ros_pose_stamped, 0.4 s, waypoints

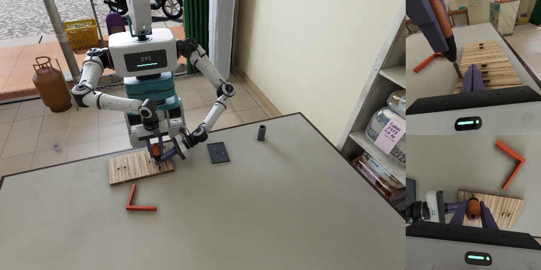R 520 -36 898, 0 0 -100, 4 -100 0, 38. L 475 -42 801, 10 -92 -39, -99 -11 0, 2. Base. Camera 1398 -36 1761, -73 18 -66, 26 97 -2
right_pose: {position: {x: 0.5197, y: -0.0359, z: 0.8982}, orientation: {x: 1.000, y: 0.018, z: -0.002, w: 0.002}}
right_gripper: {position: 0.0375}
left_pose: {position: {x: 0.4751, y: -0.0420, z: 0.8007}, orientation: {x: 0.621, y: -0.557, z: 0.410, w: 0.369}}
left_gripper: {position: 0.0016}
base: {forward: 0.0000, left: 0.0000, turn_left: 0.000}

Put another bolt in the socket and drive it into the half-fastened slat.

right_pose: {position: {x: 0.5197, y: -0.0361, z: 0.8941}, orientation: {x: 1.000, y: 0.018, z: -0.001, w: 0.001}}
right_gripper: {position: 0.0275}
left_pose: {position: {x: 0.4758, y: -0.0425, z: 0.7940}, orientation: {x: 0.621, y: -0.557, z: 0.410, w: 0.370}}
left_gripper: {position: 0.0000}
